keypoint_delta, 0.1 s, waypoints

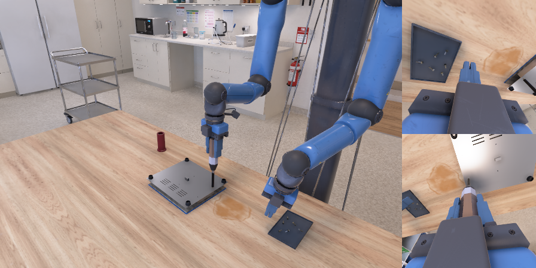R 47 496 869, 0 100 0, -63 0 78, 33. L 227 626 694, -18 97 19, -87 -25 43, 2. Base. Camera 694, 0 44 90, 100 0 0

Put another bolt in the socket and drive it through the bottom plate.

R500477499494500508507500493 L472513516471479532466479552 B499500500
